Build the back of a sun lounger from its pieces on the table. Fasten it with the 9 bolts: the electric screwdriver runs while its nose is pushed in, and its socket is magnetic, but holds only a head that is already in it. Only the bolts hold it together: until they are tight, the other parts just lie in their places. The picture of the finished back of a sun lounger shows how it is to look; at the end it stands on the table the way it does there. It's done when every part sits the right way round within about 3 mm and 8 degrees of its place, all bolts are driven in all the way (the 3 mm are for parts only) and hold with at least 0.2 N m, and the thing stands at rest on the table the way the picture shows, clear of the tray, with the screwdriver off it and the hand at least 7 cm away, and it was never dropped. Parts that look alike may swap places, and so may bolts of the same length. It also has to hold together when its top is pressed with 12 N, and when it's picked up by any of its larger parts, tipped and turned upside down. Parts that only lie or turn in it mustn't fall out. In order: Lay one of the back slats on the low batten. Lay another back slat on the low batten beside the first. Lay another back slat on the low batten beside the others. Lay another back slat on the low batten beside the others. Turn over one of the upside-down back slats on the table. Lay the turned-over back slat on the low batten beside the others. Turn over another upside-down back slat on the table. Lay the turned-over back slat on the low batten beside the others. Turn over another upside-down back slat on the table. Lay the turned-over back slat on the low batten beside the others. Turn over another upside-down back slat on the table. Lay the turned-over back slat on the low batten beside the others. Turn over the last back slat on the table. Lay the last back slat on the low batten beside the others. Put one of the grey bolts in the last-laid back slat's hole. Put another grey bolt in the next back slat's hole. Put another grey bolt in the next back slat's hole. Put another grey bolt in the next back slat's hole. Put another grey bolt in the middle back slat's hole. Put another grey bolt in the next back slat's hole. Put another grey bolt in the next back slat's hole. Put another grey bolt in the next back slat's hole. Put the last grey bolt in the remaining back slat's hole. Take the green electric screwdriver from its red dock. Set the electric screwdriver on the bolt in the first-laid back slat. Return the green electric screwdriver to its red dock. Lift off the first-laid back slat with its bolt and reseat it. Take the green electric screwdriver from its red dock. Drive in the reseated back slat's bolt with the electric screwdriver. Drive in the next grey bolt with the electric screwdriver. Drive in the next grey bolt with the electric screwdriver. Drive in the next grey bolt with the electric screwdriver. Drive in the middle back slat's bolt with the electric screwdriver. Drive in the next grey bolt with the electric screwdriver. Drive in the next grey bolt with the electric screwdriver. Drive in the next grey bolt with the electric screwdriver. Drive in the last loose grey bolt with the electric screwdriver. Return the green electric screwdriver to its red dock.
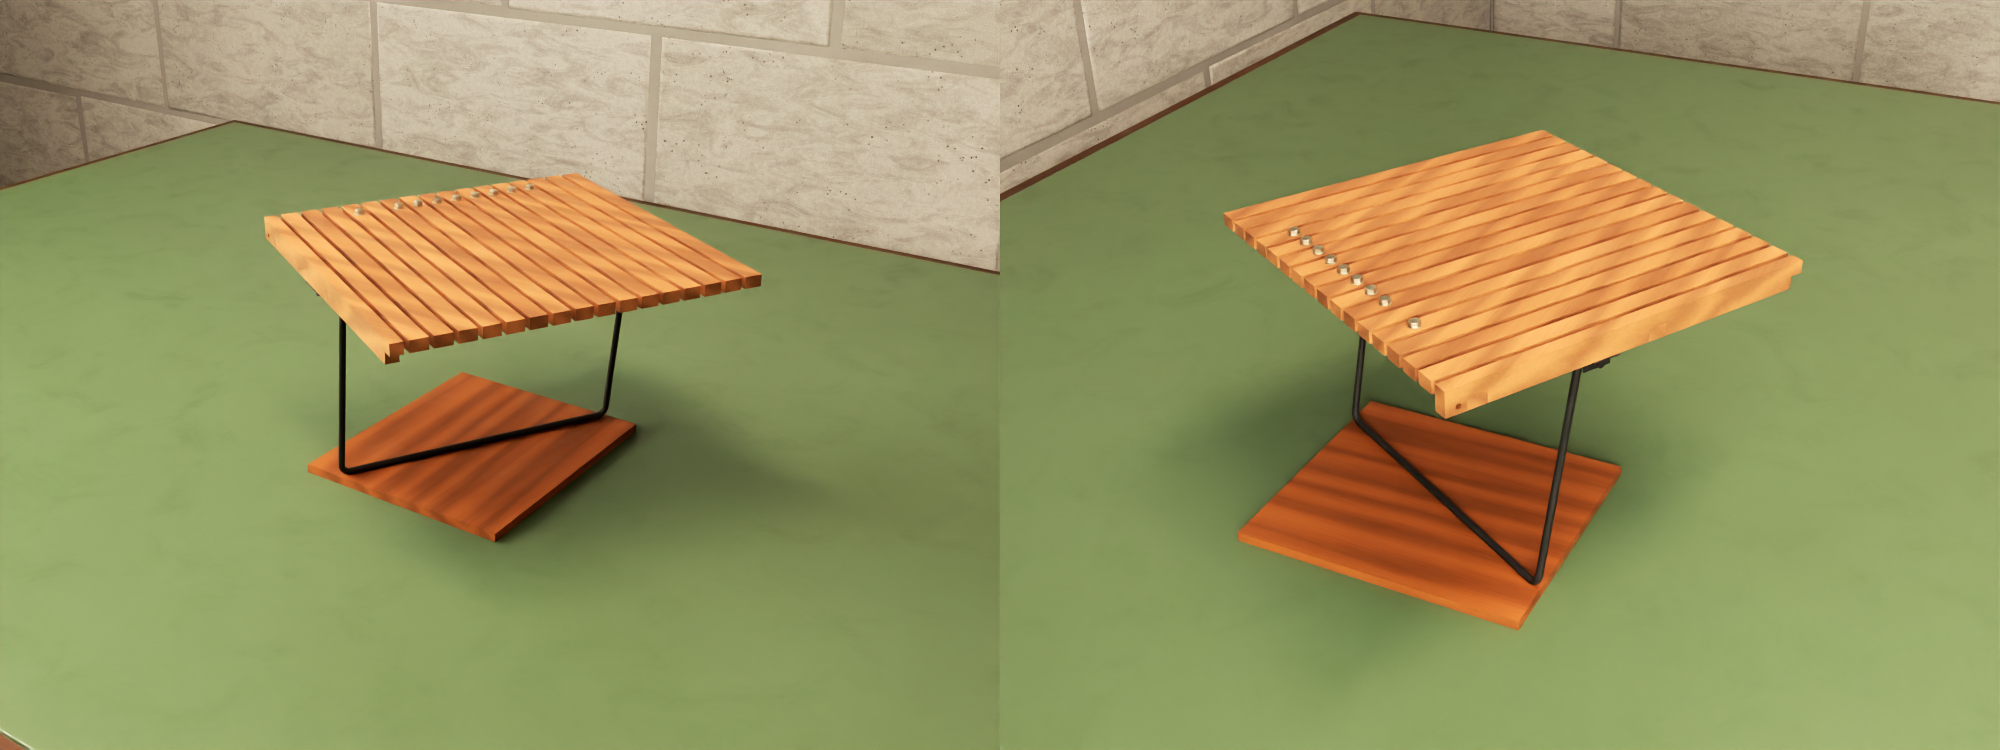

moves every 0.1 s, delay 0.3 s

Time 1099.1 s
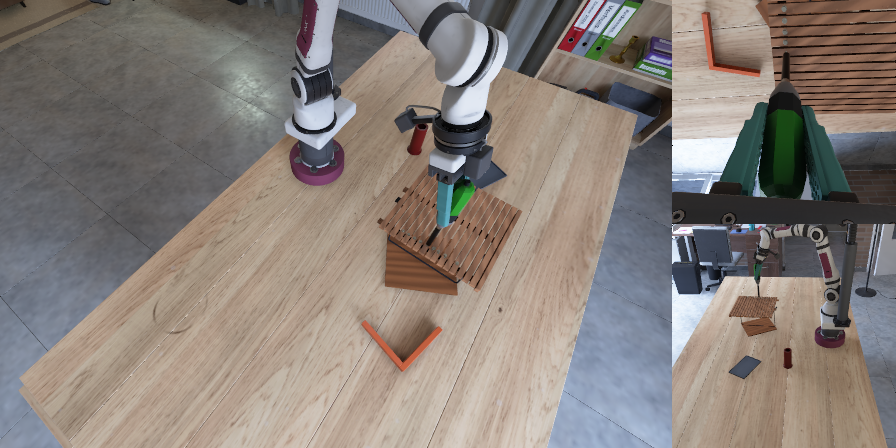C560 R549608316520596480571500570031

hold
R500500500
hold
hold
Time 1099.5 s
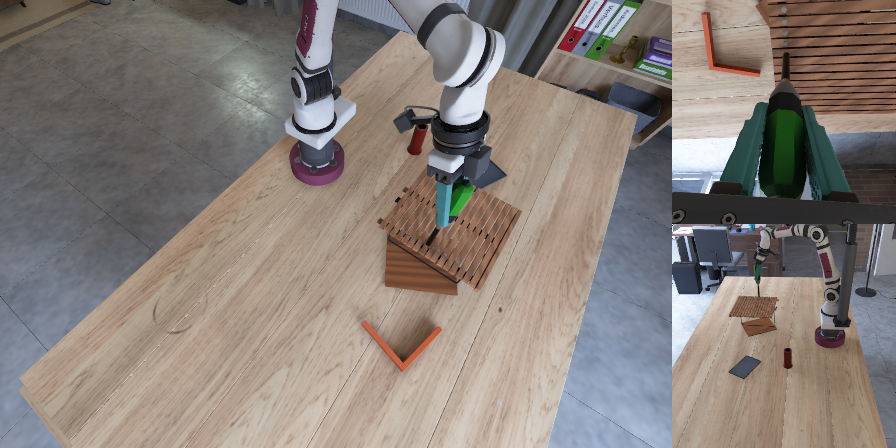C560 R548608316520596480571500570031

hold
hold
hold
hold
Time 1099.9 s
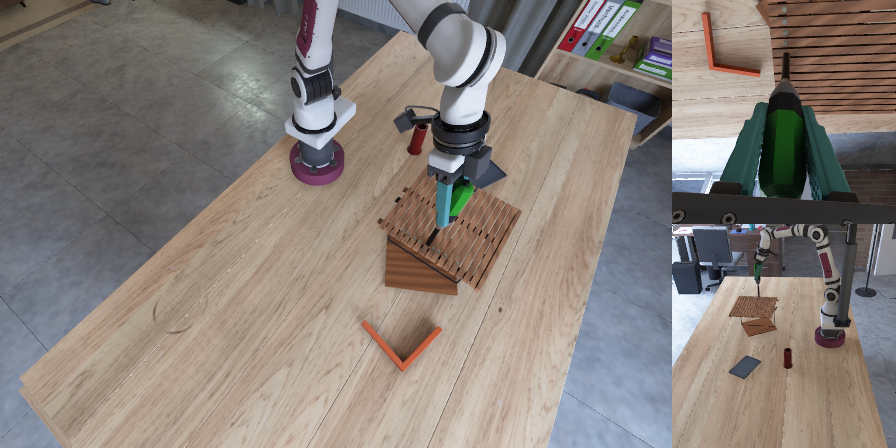C560 R549608316520596480571500570031

hold
R499500500
R498500501
hold
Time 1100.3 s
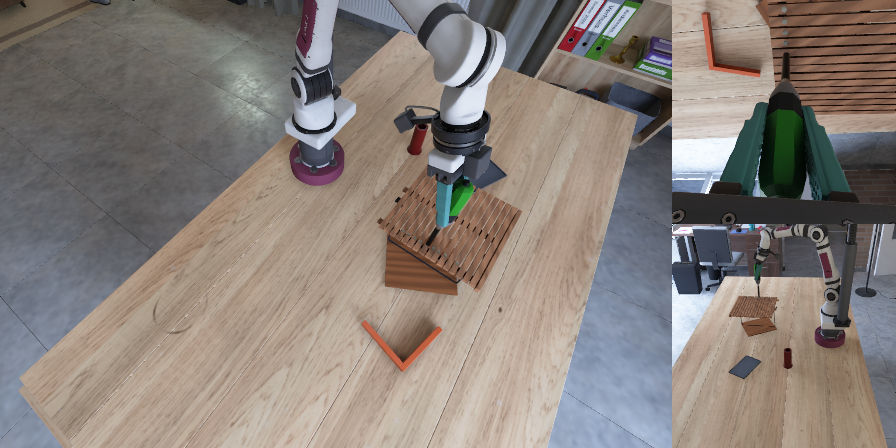C560 R549608316520596480571500570031

R499501500
R500502500
R500502500
hold
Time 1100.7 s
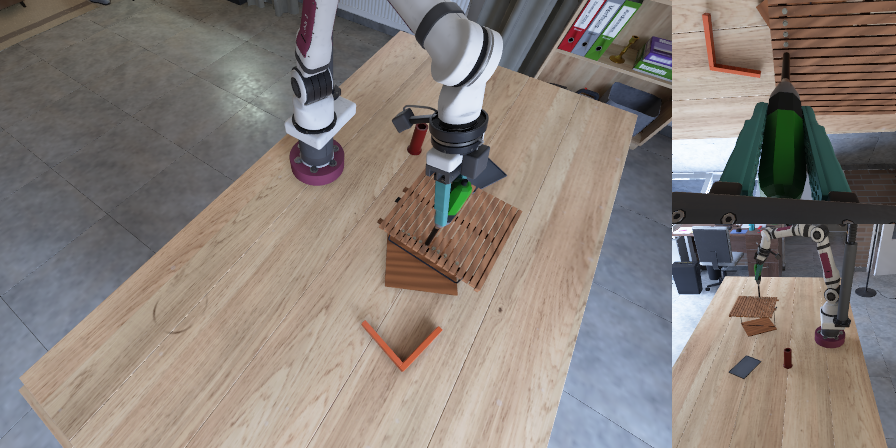C560 R548608317520596480571500570031

R500502500
hold
R500502500
R500503500
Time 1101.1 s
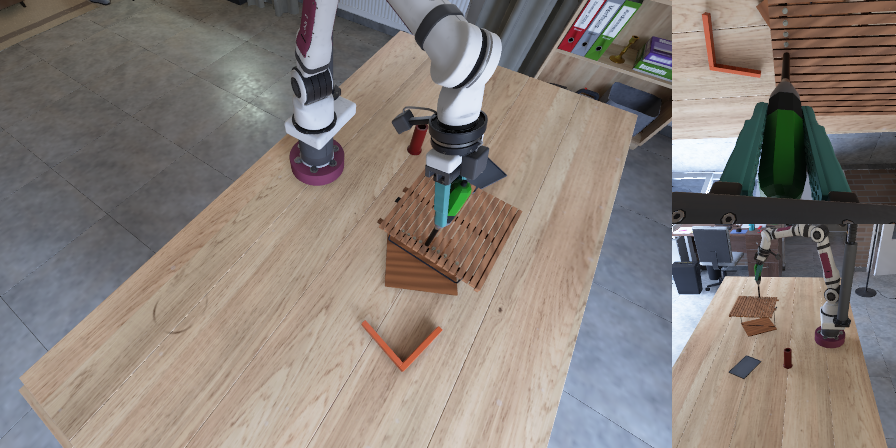C560 R548609316520596479571500570031

hold
R500504499
hold
hold
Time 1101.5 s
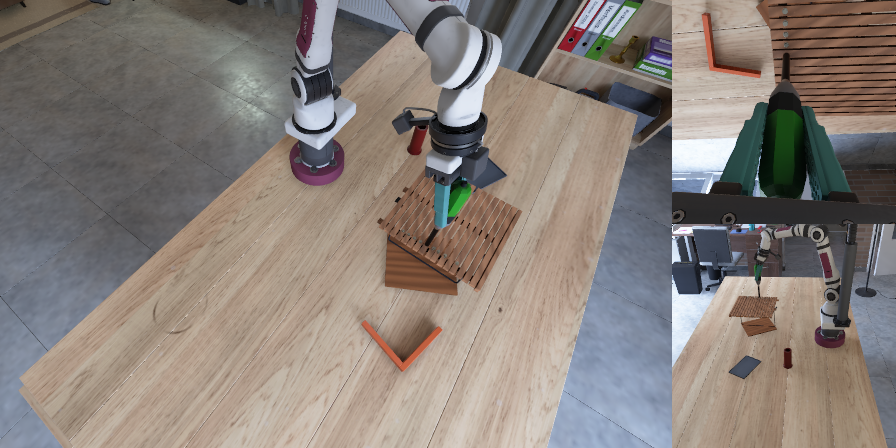C560 R548609316520596479571500570031

R500503500
hold
hold
R500503500
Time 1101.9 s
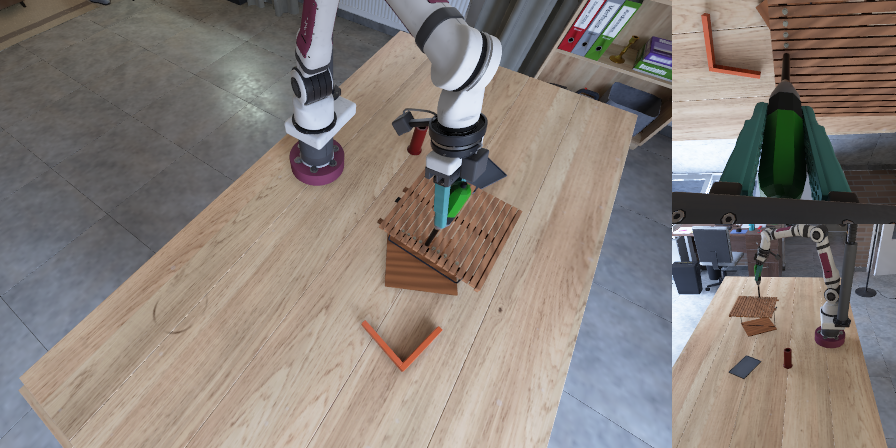C560 R548609316520596480571500570031

hold
hold
R500504500
hold
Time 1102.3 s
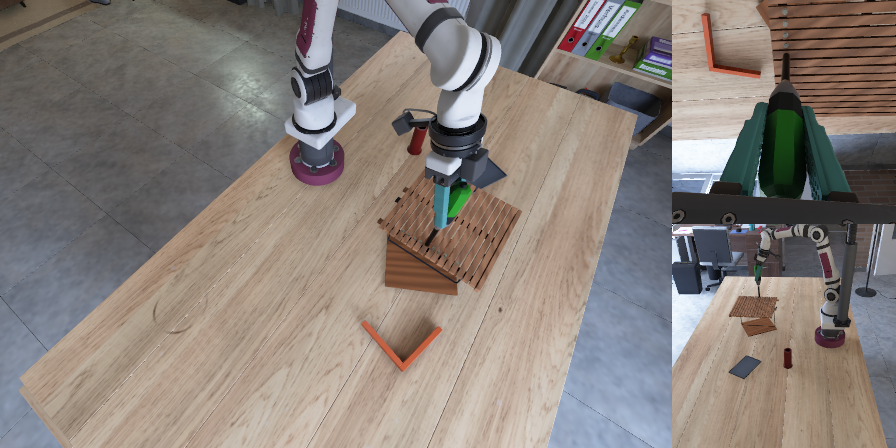C560 R548609316520596480571500570031

hold
hold
hold
hold
